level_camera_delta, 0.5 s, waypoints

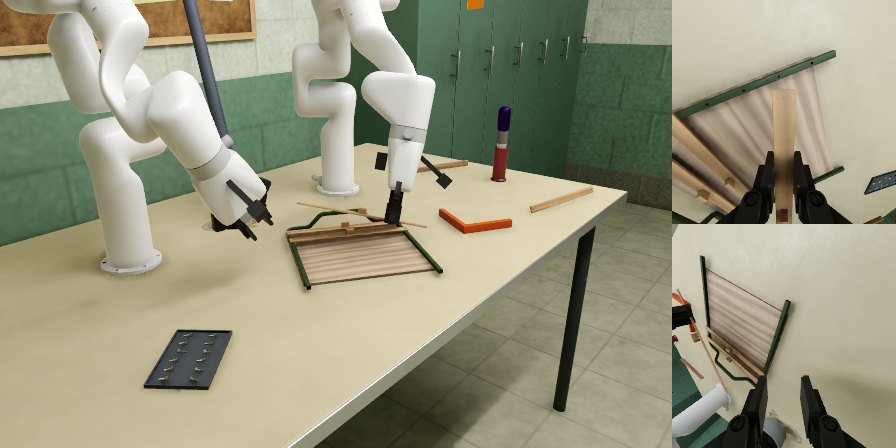R -158 369 951, 37 84 39, -72 53 -46, 34. L 114 407 1093, -19 96 -22, -10 -24 -97, 18. Camera 512, -1 37 93, 100 2 0

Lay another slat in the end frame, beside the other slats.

R386517457493512516500 L482543553528461483482
